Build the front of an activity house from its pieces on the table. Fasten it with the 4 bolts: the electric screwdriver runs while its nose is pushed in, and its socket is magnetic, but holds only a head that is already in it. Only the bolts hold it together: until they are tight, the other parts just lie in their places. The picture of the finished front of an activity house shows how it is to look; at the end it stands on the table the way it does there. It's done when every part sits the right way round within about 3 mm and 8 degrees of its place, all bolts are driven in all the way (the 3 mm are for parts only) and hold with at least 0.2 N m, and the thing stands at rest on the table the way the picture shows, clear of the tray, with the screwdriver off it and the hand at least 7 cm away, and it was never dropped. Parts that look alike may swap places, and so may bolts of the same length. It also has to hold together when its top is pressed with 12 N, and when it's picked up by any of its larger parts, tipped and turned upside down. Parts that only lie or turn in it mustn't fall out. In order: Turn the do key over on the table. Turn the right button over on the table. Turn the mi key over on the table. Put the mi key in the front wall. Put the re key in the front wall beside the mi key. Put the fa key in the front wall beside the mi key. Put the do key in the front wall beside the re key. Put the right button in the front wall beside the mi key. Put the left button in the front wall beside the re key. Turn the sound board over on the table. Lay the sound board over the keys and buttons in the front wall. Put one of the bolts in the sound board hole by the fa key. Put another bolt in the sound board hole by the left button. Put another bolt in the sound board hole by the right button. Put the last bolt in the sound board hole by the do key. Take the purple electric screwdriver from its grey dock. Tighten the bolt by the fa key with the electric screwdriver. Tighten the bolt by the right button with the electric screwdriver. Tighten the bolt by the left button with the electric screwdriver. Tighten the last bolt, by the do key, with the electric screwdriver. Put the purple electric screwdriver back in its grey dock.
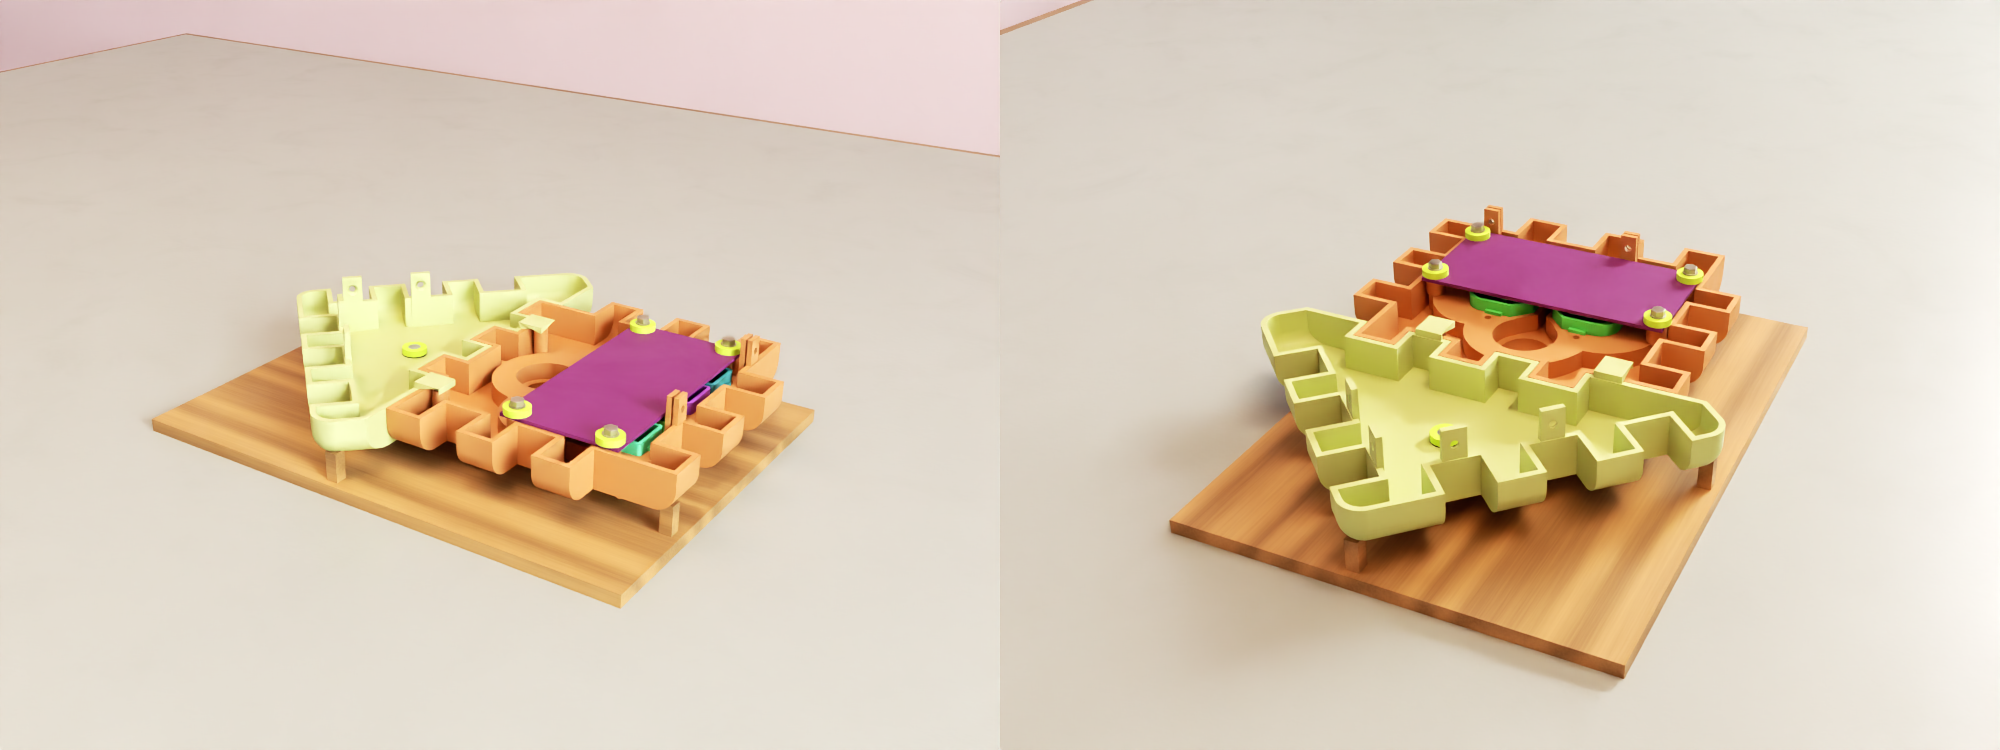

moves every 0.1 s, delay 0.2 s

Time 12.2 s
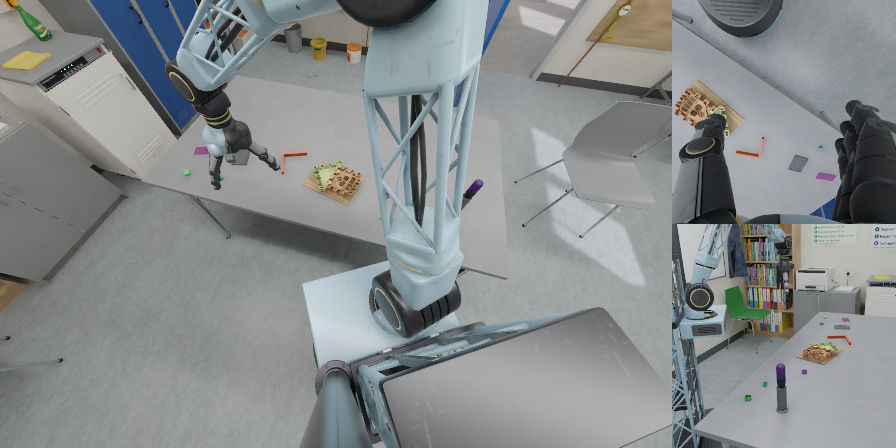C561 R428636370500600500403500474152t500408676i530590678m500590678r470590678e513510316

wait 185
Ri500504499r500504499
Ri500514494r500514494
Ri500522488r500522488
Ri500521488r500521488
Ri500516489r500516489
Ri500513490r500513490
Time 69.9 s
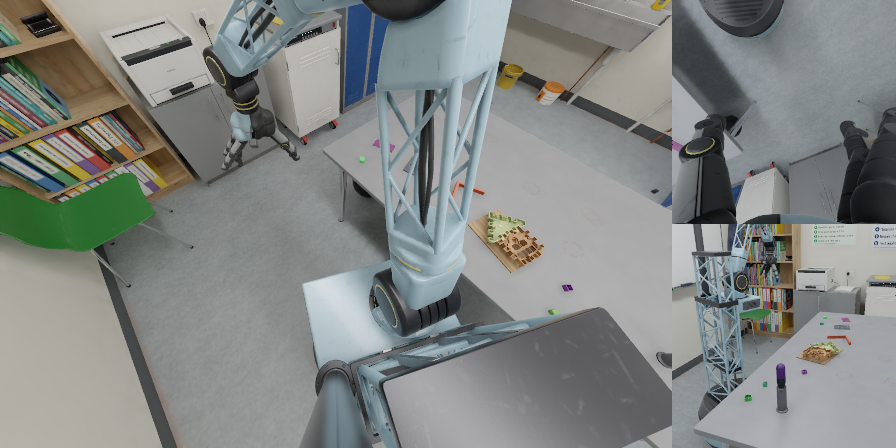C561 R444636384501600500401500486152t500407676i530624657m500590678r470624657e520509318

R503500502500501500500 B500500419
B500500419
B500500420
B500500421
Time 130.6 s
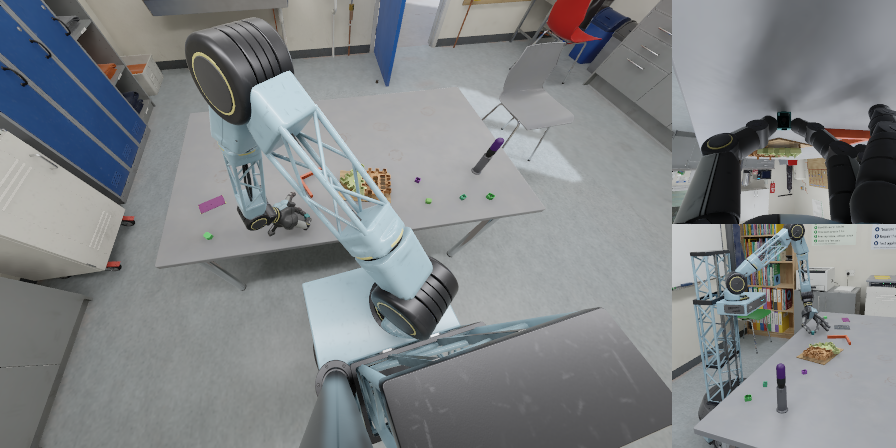C561 R464712375547578541438496578016t500479676i530613666m500519678r470613666e466547340

R491496522487500517500
R491497525486500520500e547483520
R491497525486500520500e544488519
R491498522488500517500e541494521
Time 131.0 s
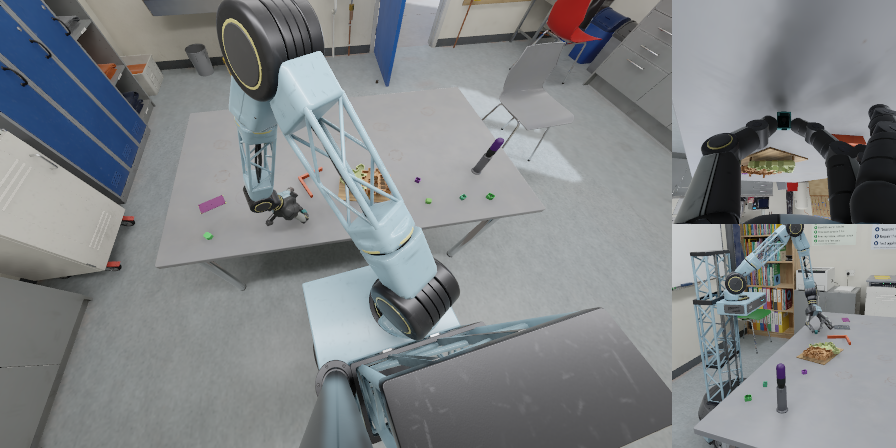C561 R461711382530591528438496579016t500480676i530613666m500519678r470613666e483540347

R493499519490500515500e540500524
R494500516490500514500e542504527
R494500515490500513500e544508529
R494501515491500513500
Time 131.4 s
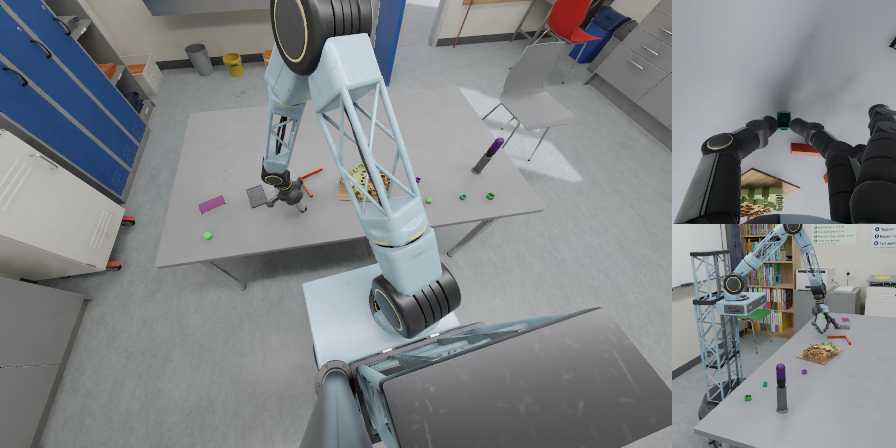C561 R457711390508599513439495579016t500480676i530613666m500519678r470613666e500540357

R494501515491500513500e549516531
R494500514490500513500e549520530
R493500516490500513500
R492501518490500514500e554531532
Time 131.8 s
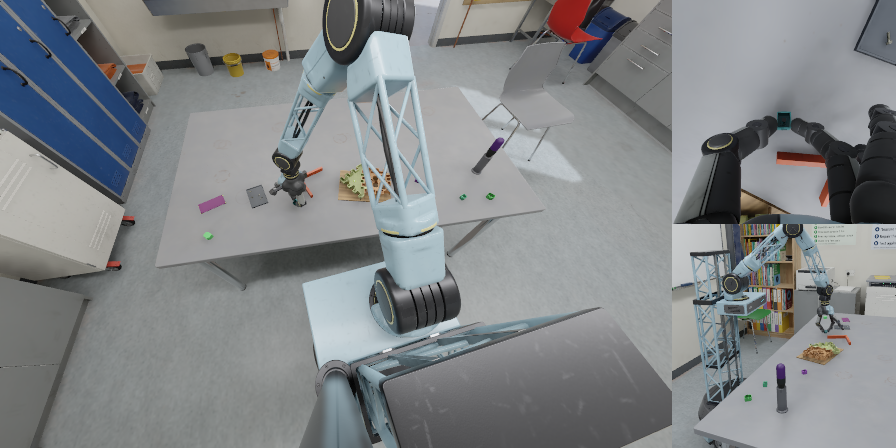C561 R453711396490600499440495580016t500480676i530613666m500519678r470613666e518546369

R493501520489501515500e552536530
R492501521487501516500e553543530
R492503521486500517500e550549528
R493505519489500515500e538544522
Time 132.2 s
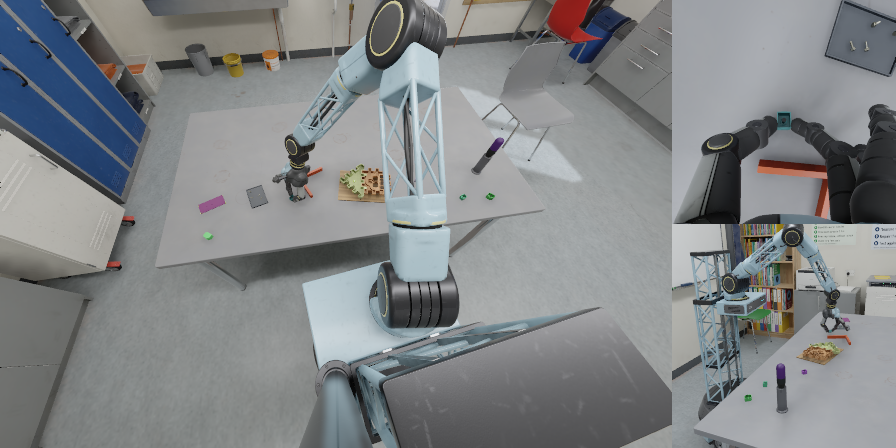C561 R450711404471594484441495581016t500480676i530613666m500519678r470613666e540560381

R494507513492500511500m500495499
R496507506496500506500
R499508503498500503500
R499505501
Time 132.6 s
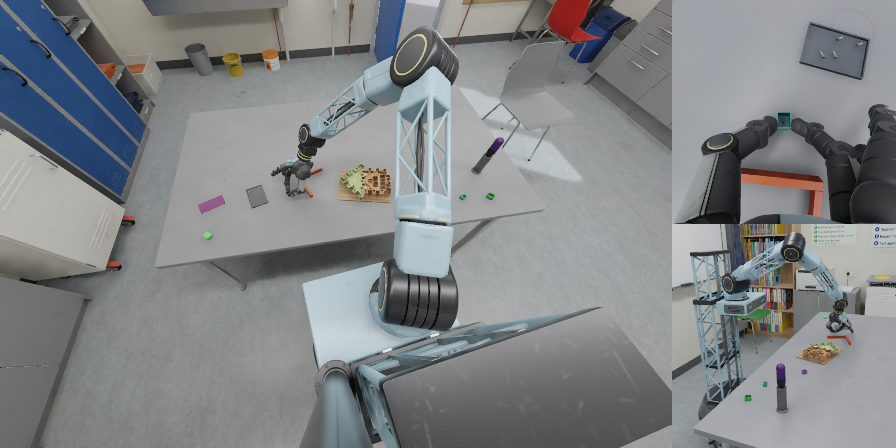C561 R446713410455585471442496581016t500480676i530613666m500519678r470613666e551575388

R500503500t500502499m500496499
Rt500501500m500499500
Rt500499500m500501500
hold
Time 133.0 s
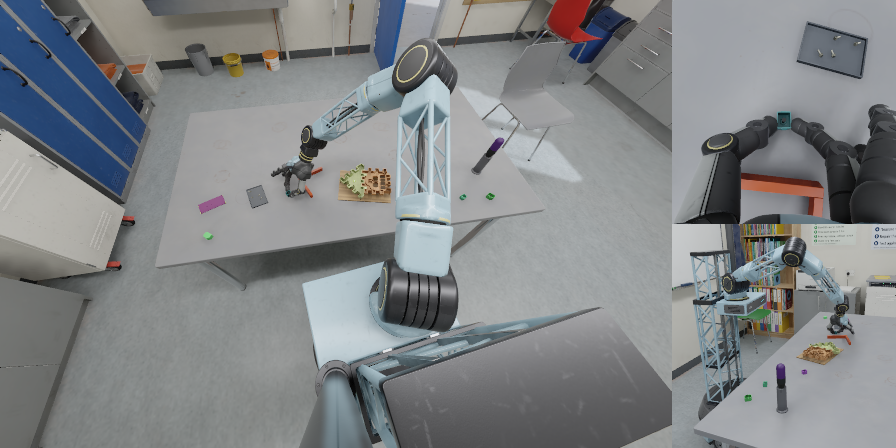C561 R446715411454584470442496581016t500480676i530613666m500519679r470613666e551577389

Rt500499500m500501500
Rt500499500m500501500
Rt500497500m500503500
Rt500494500i500504497m500506500r500504497
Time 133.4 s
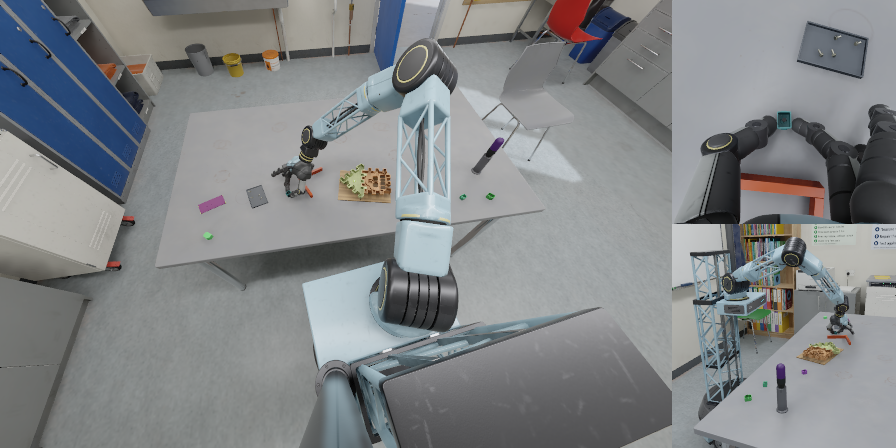C561 R446715411454584471442496581019t500478676i530613666m500520679r470613666e551577389

Ri500507494m500505499r500508495
Ri500509493m500503499r500508495
Ri500508494r500507495
Ri500505496r500504497
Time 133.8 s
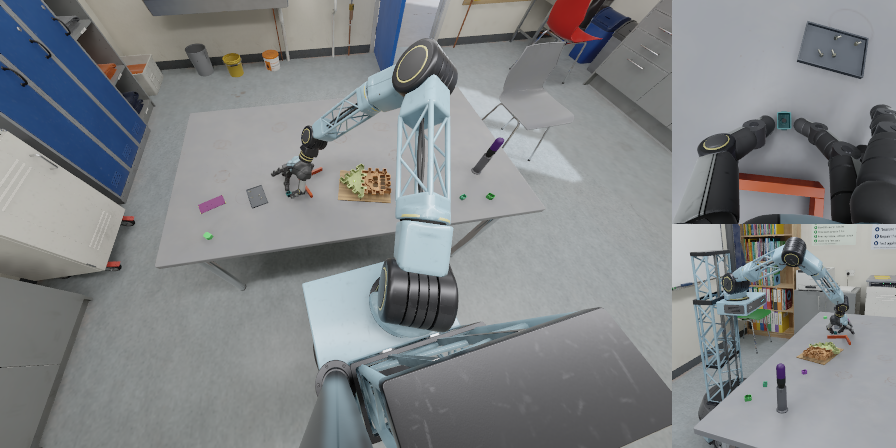C561 R446715411454584471442496581028t500474676i530617663m500525678r470619662e551577389

Ri500502498r500503497
Ri500501499
Rr500503497
hold
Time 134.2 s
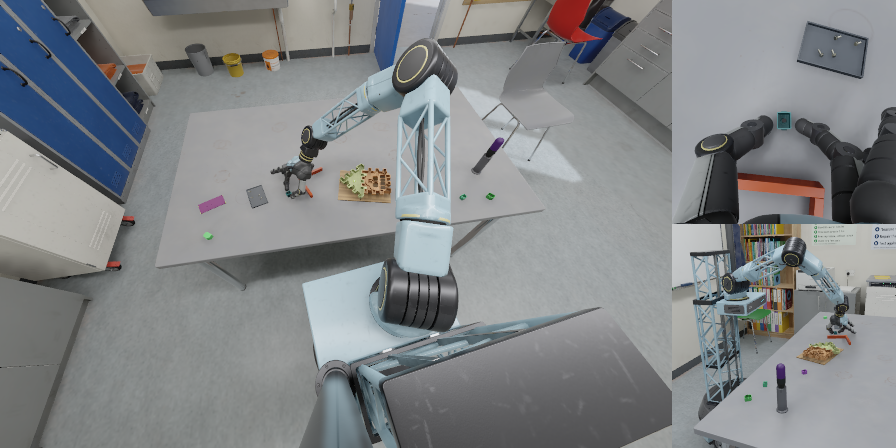C561 R446715411454584471442496581029t500473676i530624657m500526678r470622660e551577389

Rm500499500
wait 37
R501499500
R501496501
R502492501
R502487501501500500500
R498484498502500499500t500498499m500503500
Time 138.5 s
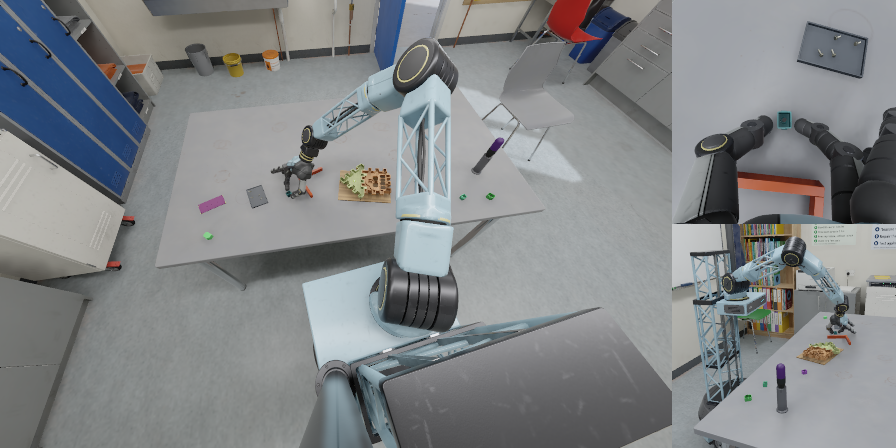C561 R446713411454584471442496581029t500473676i530625657m500525678r470622659e552576389

R489484493505499497500t500495499m500506500
R478488485509498495500t500495500e468471487
R468494478512497493500t500496500e457471486
R463498475513497492500e448474485
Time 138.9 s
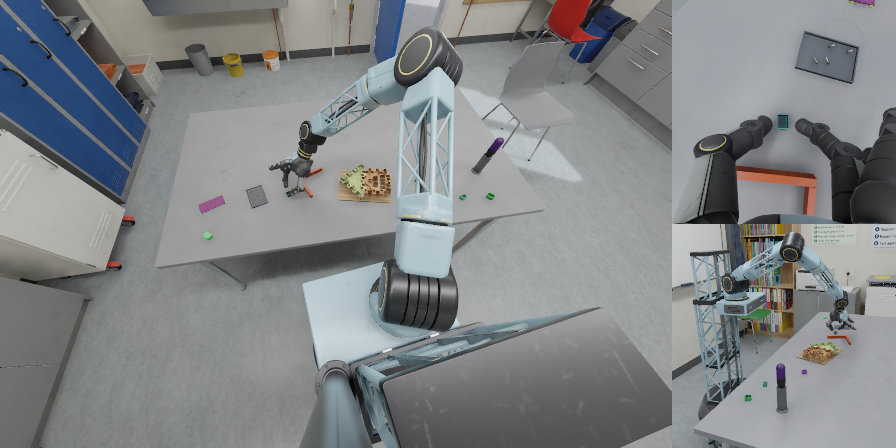C561 R444707409456586475441493580035t500470676i530625657m500528678r470622659e545566384

R463499475512497492500e445475482
R467498475512496492500e444476478
R469498475512496492500e444478475
R468498476511497492500e444481474
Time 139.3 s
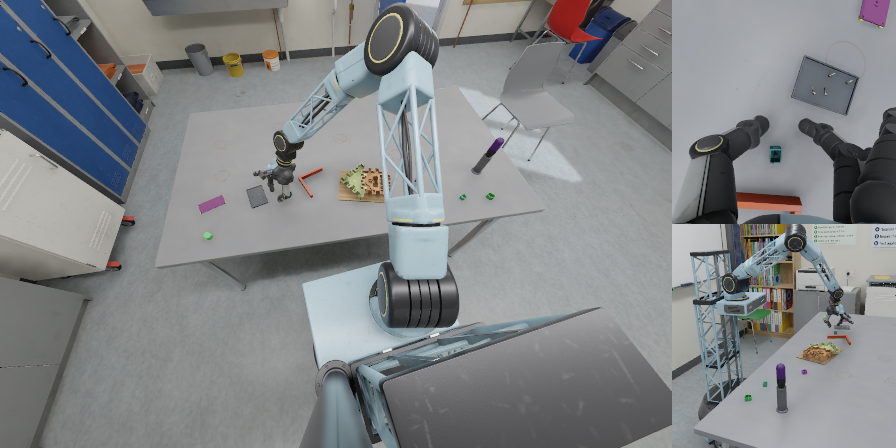C561 R429707399467594489436487576040t500468676i530625657m500531678r470622659e523556377

R468499476511497492500e445485473
R468500477511496492500e447489472
R466499475512496491500e448495473
R463499472512496490500e451502477
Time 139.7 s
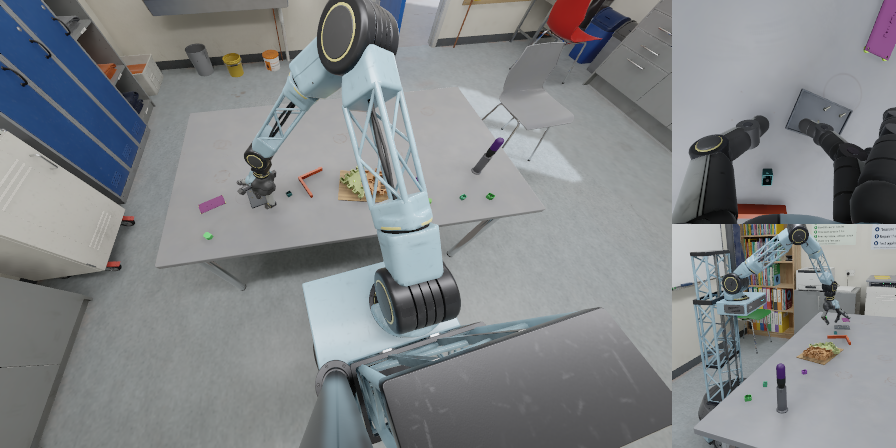C561 R415706389479598503430483570040t500467676i530625657m500531678r470622659e501550367

R462500471512496490500e455510483
R462500473512496489500e456516485
R463500474512496489500e452516479
R462501473512496489500
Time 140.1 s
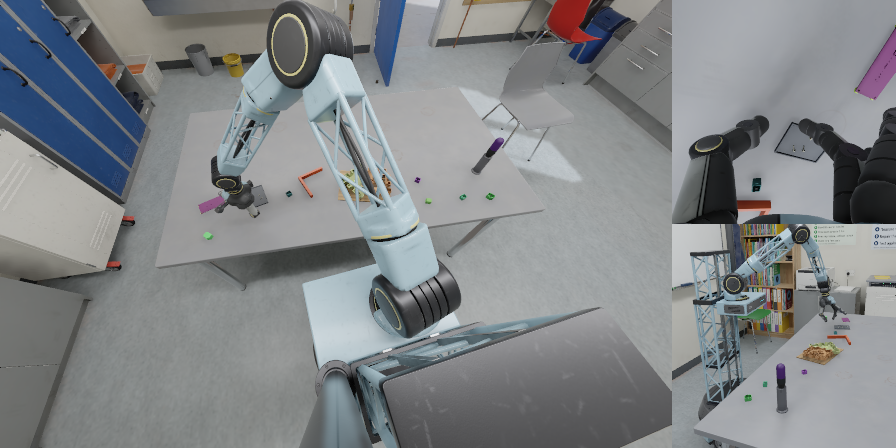C561 R400706378492598518424482562040t500467676i530625657m500531678r470622659e481554359

R461501473512496489500
R460501472512496488500e447524466
R460501471512496487500
R461502469511496486500
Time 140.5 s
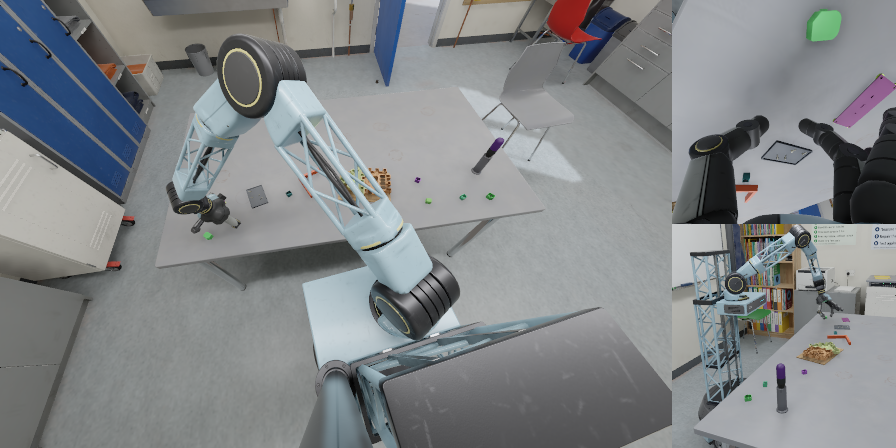C561 R383706367506594534418485555040t500467676i530625657m500531678r470622659e459562347

R462502470511497487500
R465503474510497488500
R474502480507498491500e469531472
R485502487505498494500
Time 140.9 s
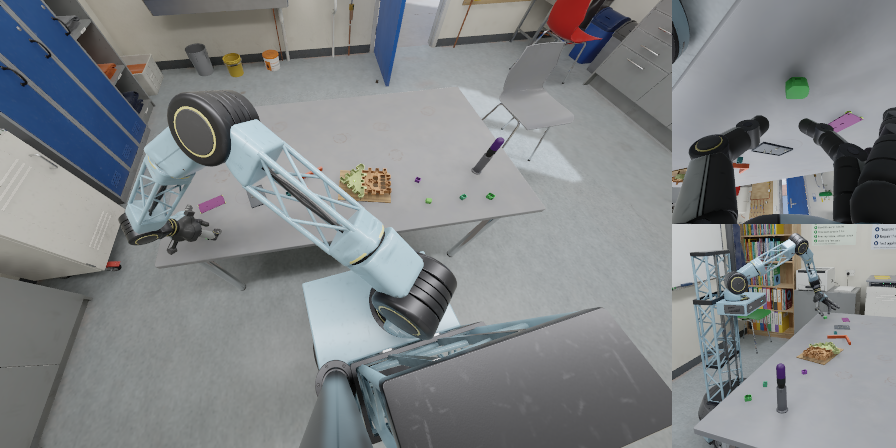C561 R367706355521585549413493549040t500467676i530624657m500531678r470622659e439576330

R494501495
hold
hold
hold
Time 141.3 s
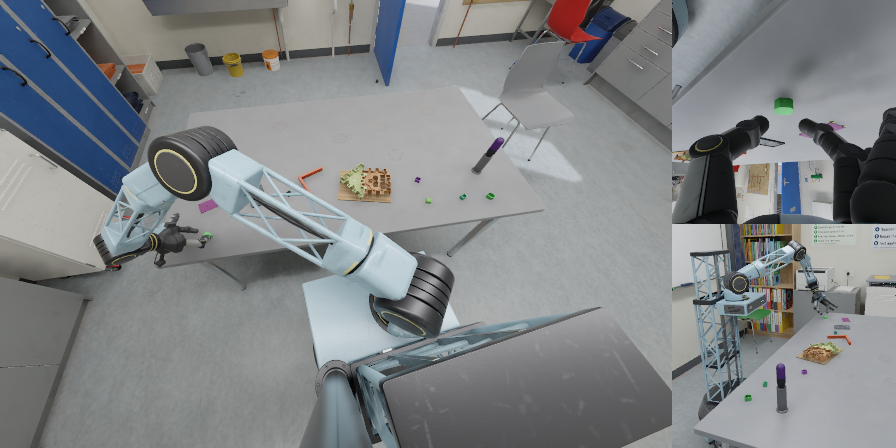C561 R361707350526580554412497547040t500467676i530625657m500531678r470622659e434581325

hold
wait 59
R500500500
R500505500
R500510501501501500500
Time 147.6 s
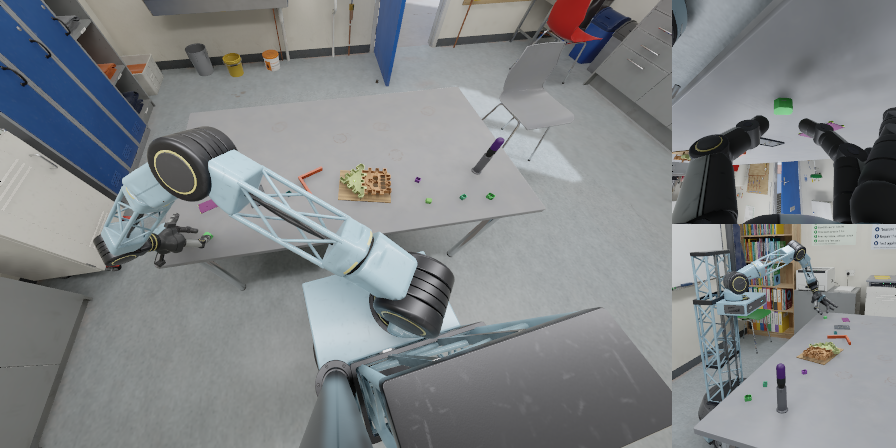C561 R361707350526580554412497547040t500467676i530625657m500531678r470622659e434581325

R501514502
R502514503
R502511504
R502508504
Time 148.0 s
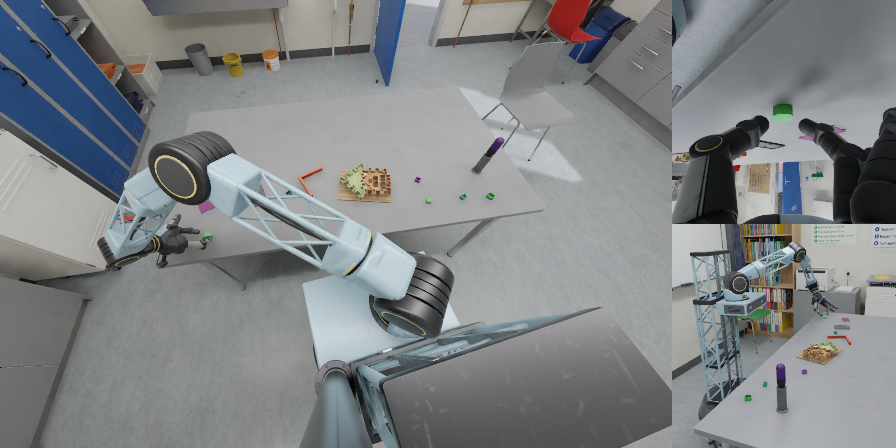C561 R361712351527580554412497547040t500467676i530624657m500531678r470622659e432585325

R501504502
hold
Rt500501500m500499500r500502498
Rt500505500m500495500
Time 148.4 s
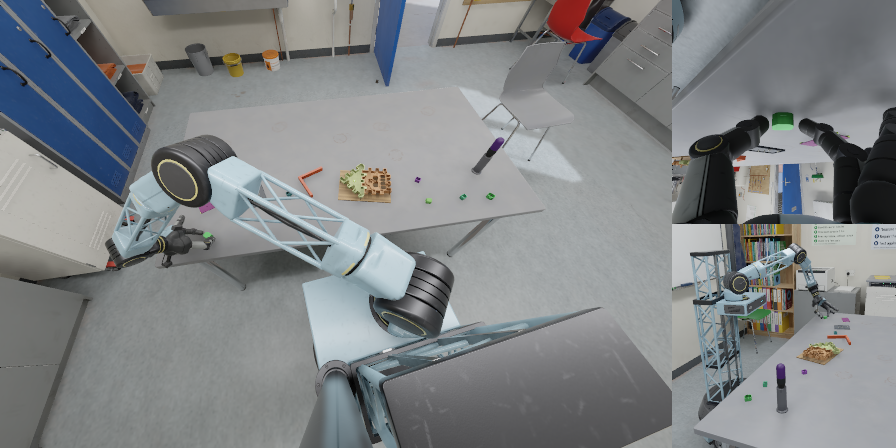C561 R361714352526580555412497547040t500467676i530625657m500531678r470622659e432586325

Rt500508500m500492500
Rt500501500m500499500r500503497
Rt500503499i500496503m500496499r500501499
Rt500503499i500494505m500496499r500499500
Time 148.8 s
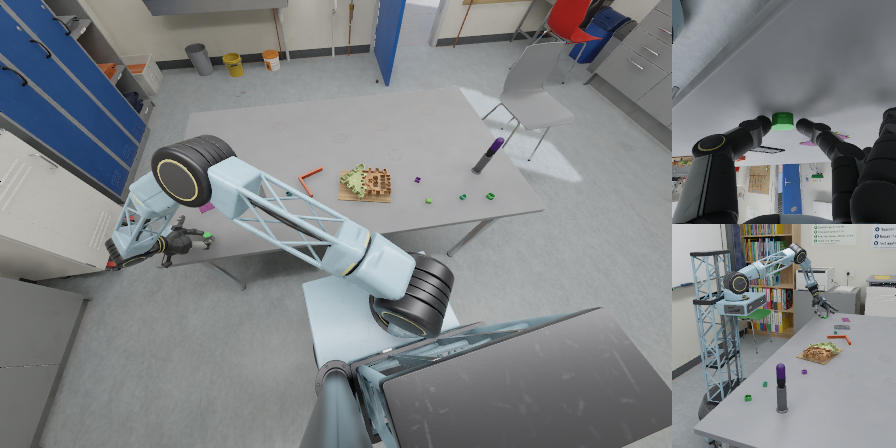C561 R361714352526580555412497547030t500472676i530625657m500525678r470621660e432586325

Ri500493506r500499501
Ri500494505
Ri500494504r500501499
hold
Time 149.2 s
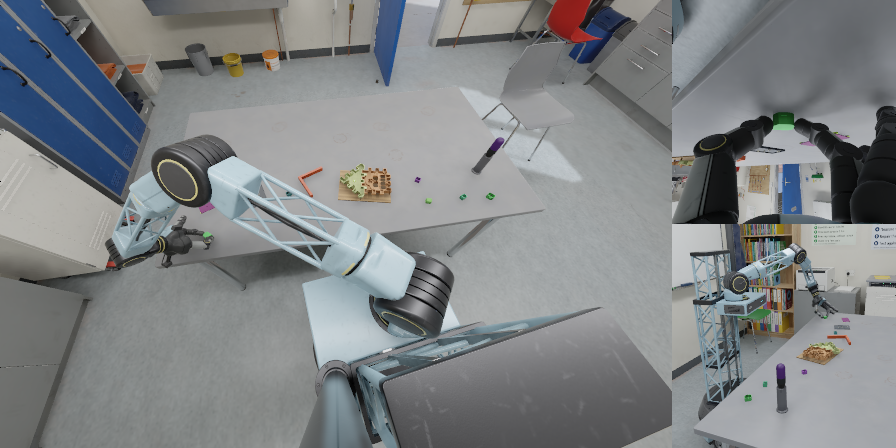C561 R361714352526580555412497547027t500473675i530618663m500524678r470618663e432586325

Ri500497502
Rr500498501
Rr500497502
Rr500496503
Rr500497502
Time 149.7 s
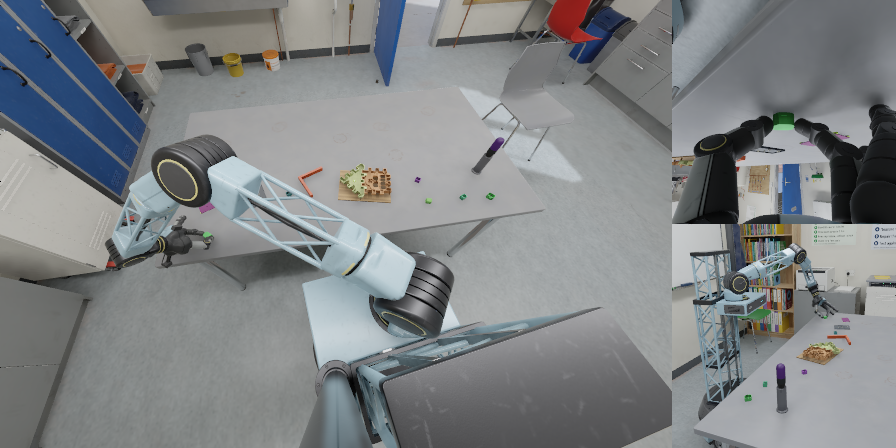C561 R361714352526580555412497547027t500473675i530613666m500524678r470615665e432586325

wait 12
R501499500
R502498500500501501500
R505496502499501502500
R511494505497501505500
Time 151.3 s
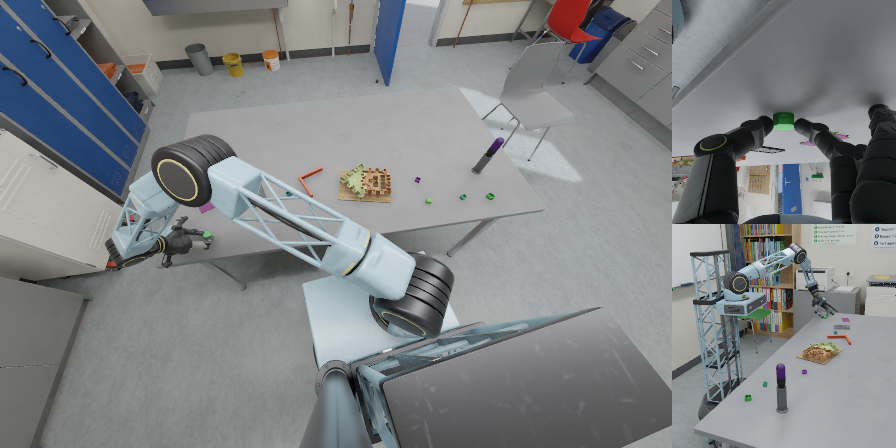C561 R362714352526580554412496548027t500473675i530613666m500524678r470613666e432585325

R519492510495501510500e526469525
R531491516492502516500t500501500
R539493520488504519500
R541496522487504520500
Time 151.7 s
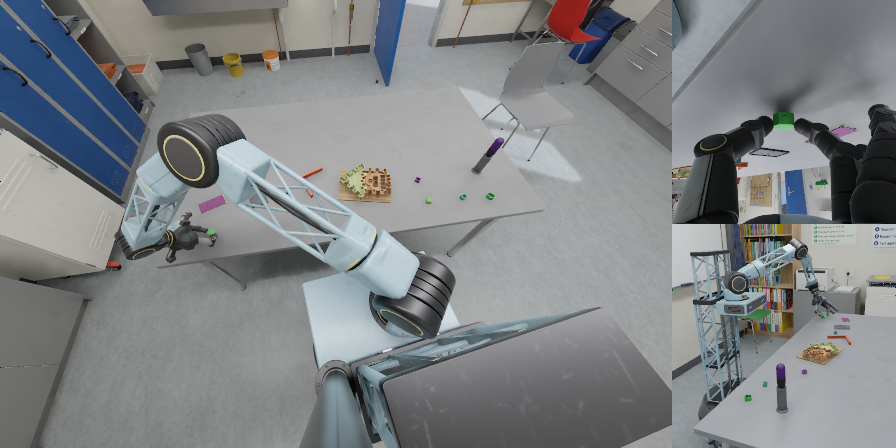C561 R369712356515586549414487550027t500473675i530613666m500524678r470613666e443573334

R540498522486504520500t500502500e558463537
R541499520485505519500
R541499521485505519500e558476534
R540500520485504518500m500497499
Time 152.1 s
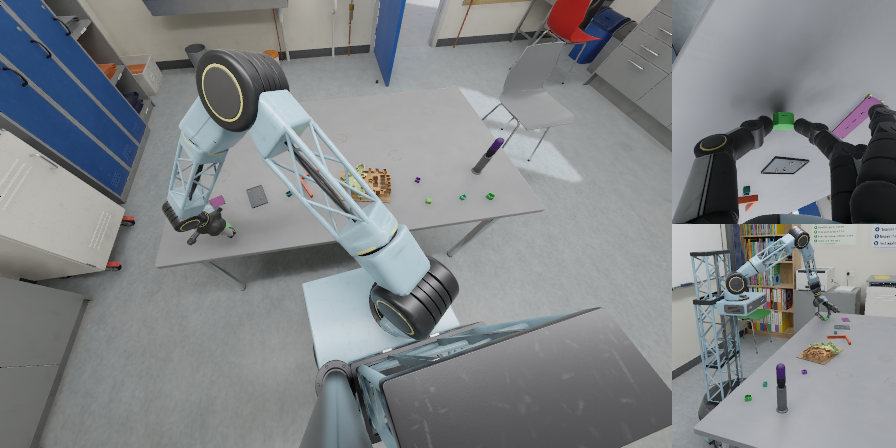C561 R386711364491594531424473559027t500473676i530613666m500524678r470613666e466556349

R541501520484504517500
R541501520484504516500
R533501516487503513500
R523501512491502509500
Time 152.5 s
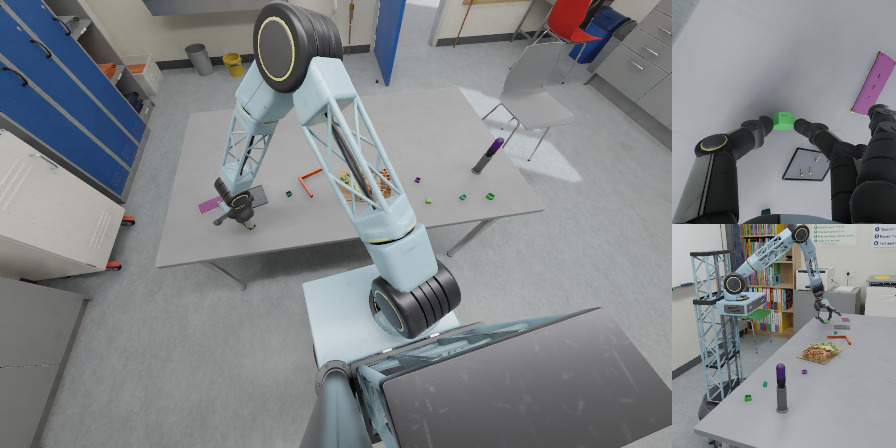C561 R403711373468594512435469569027t500473676i530613666m500524678r470613666e489550360

R516501508493502506500e529506519
R515501508493502505500e535511524
R516501509493502505500
R515502508493501506500e549522532
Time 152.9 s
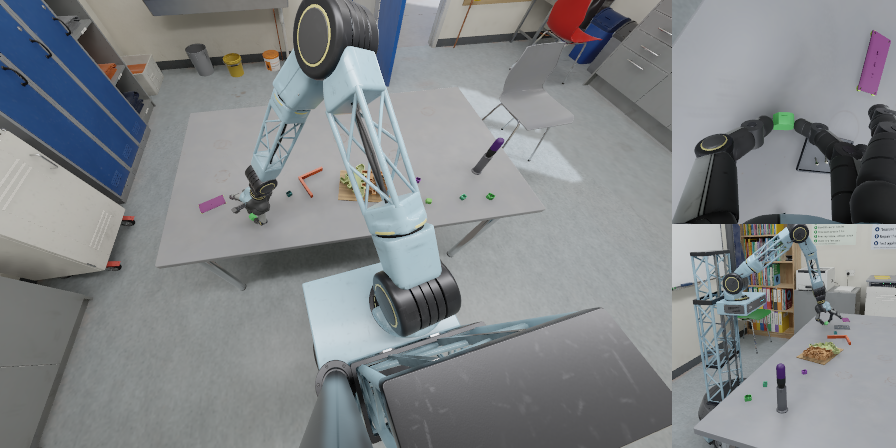C561 R411711377459591503441471575027t500473676i530613666m500524678r470613666e503551368

R515501508493501506500
R515501508493501506500
R515500508494501505500
R514500508494501505500e557537523
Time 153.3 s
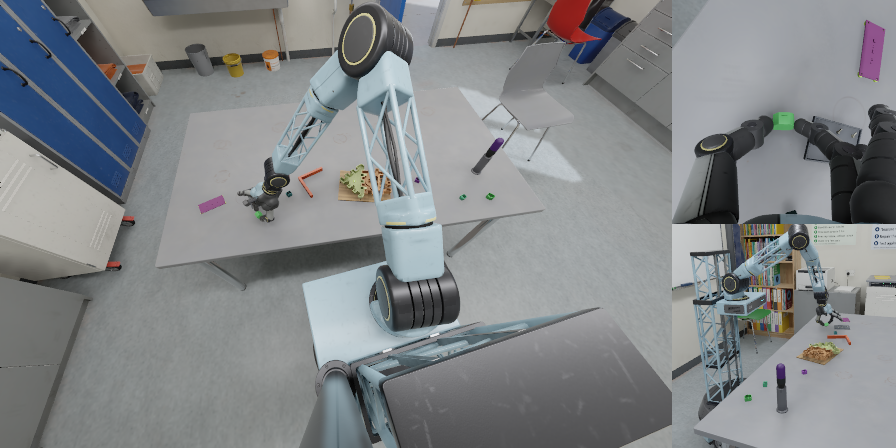C561 R417712380451587495444473579027t500473676i530613666m500524678r470613666e525562382

R513501507493501506500e557541520
R514501508493501506500
R514501508493501505500e553542513
R514501508493501505500e551543509
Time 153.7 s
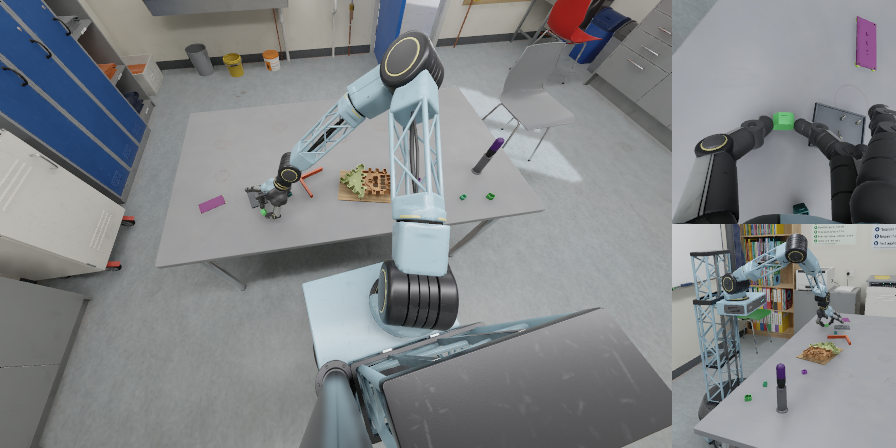C561 R423711383445583488448477582027t500473676i530613666m500524678r470613666e548578389

R518501510491501506500e555550506
R521502512489501508500e560557502
R523502514488501508500
R522504512489501508500e551557493
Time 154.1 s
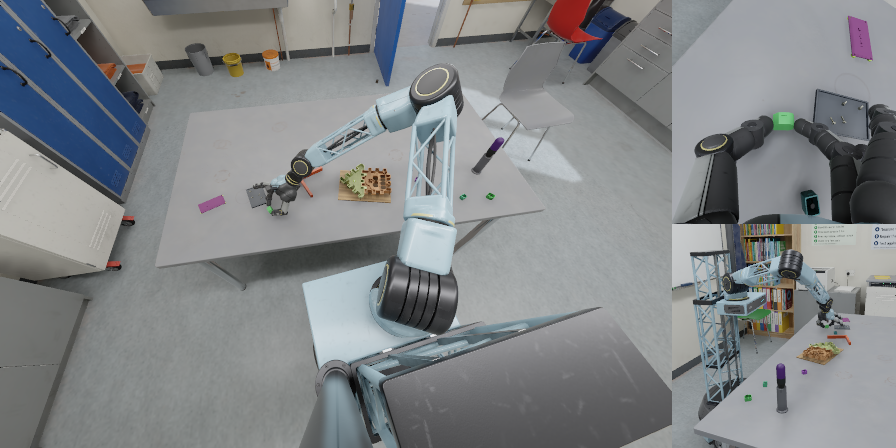C561 R431712387438575479451483585027t500473676i530613666m500524678r470613666e571598392

R520506510490501507500
R515507507492501505500t500503499
R507507503495501503500
R501506500
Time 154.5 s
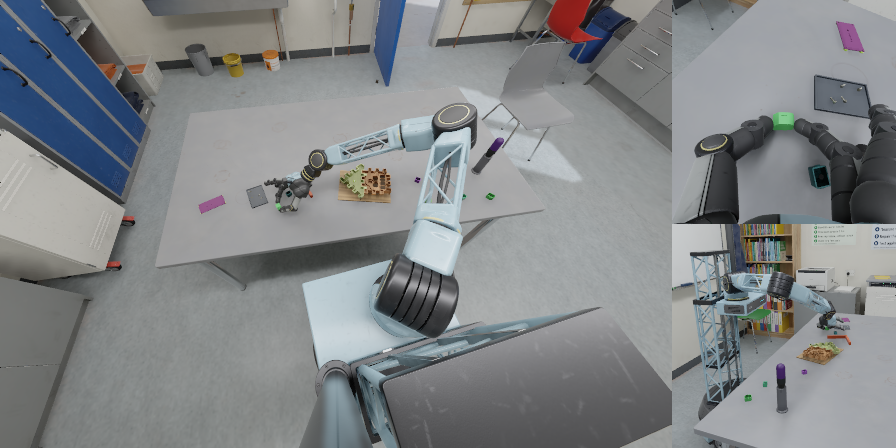C561 R439714391430565470453491588027t500473676i530613666m500524678r470613666e589619389

hold
Rt500501500m500498500
R500501500t500499500m500499500
Rm500500499
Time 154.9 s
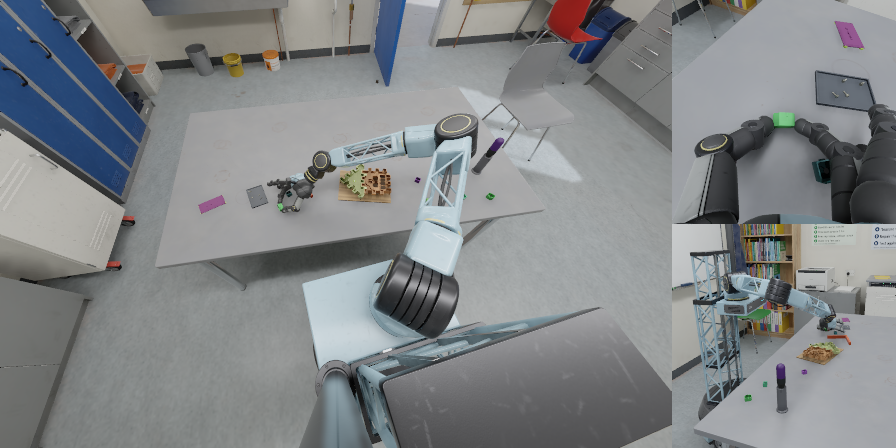C561 R440715392429564469454492588027t500474675i530613666m500524678r470613666e590622388

Rt500499500m500501500
Rt500499500
Rt500498500m500501500
Rt500494500m500504500
Rt500494500
Rt500494500
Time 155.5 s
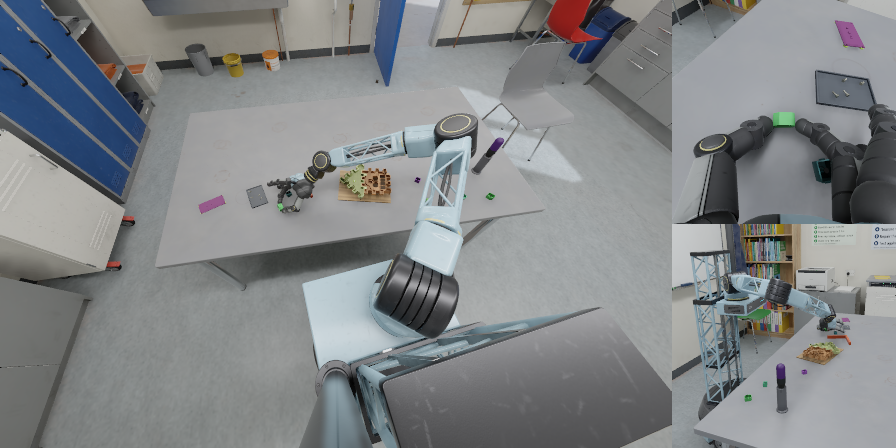C561 R440715392430564469454492588030t500472675i530613666m500526678r470613666e590622388

Rt500495500
hold
hold
hold
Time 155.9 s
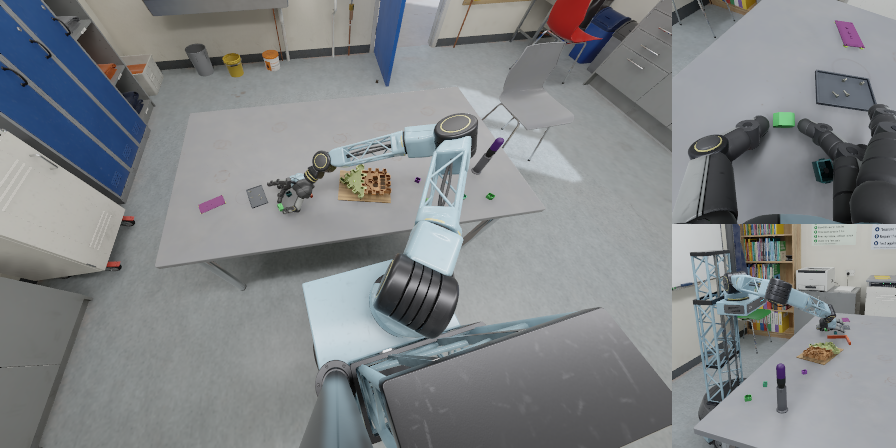C561 R440715392430564469454492588039t500467676i530613666m500529678r470613666e590622388

Rt500499501
hold
hold
Rt500500501
hold
hold
hold
hold
Rt500501500
hold
hold
hold
hold
Rt500501499
hold
hold
hold
Rt500501500
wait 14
Rt500500501
hold
hold
hold
hold
R500499500
R502496501
R504492502i500502499r500502499
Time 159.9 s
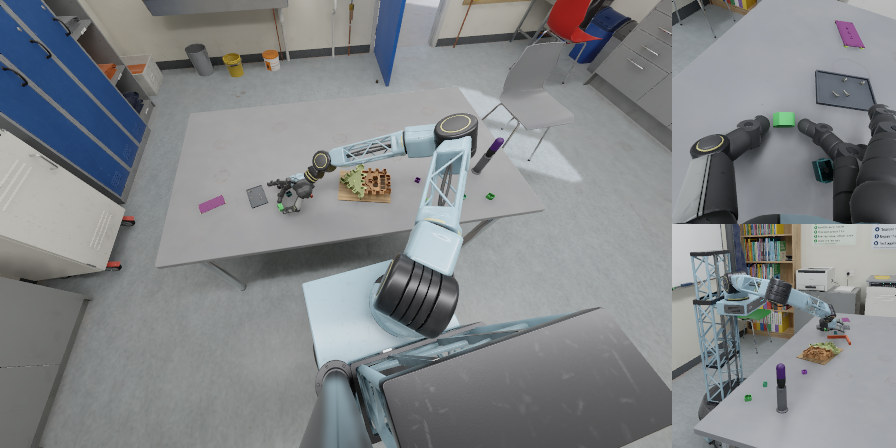C561 R440715392430564469454492588038t500468676i530613666m500529678r470613666e590622388

R505488503501500499500i500507495m500501500r500506495e505491498
R505486503503500495500t500499499i500509493r500508494e498477499
R504486501505500491500i500508493r500508494e489461501
R500489498507500487500i500506495r500506495e476449503
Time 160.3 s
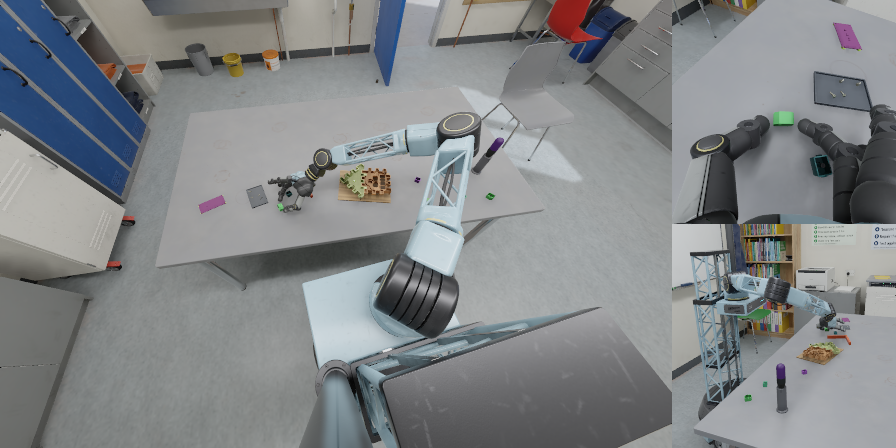C561 R441713392431565470454492588038t500468676i530617664m500530678r470616664e591619388

R497490497509500484500r500503497e463440505
R495494497510501483500r500501499e454439503
R493496496511501481500e444440500
R492497495512501478500r500503497e436447499
